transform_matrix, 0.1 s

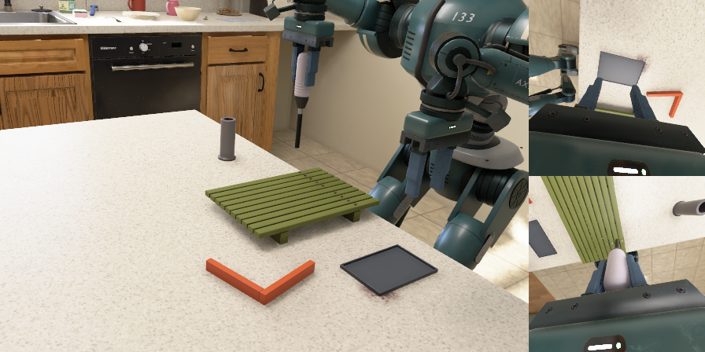R 440 -67 264, 0 1 -100, 3 -100 -1, 34. L 461 304 172, 0 0 -100, 100 3 0, 50. Base. Camera 1098 768 485, -52 -76 -39, -84 54 7
right matrix: 1.000 0.031 0.002 0.440 0.031 -0.999 0.008 -0.067 0.002 -0.008 -1.000 0.264; gripper: 0.034
left matrix: -0.026 1.000 -0.001 0.461 1.000 0.026 -0.003 0.304 -0.003 -0.001 -1.000 0.172; gripper: 0.050
base: 0.000 0.000 0.000

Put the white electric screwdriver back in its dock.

right matrix: 1.000 0.030 0.001 0.448 0.030 -1.000 0.004 -0.119 0.001 -0.004 -1.000 0.274; gripper: 0.000
left matrix: -0.026 1.000 -0.001 0.460 1.000 0.026 -0.002 0.304 -0.002 -0.001 -1.000 0.172
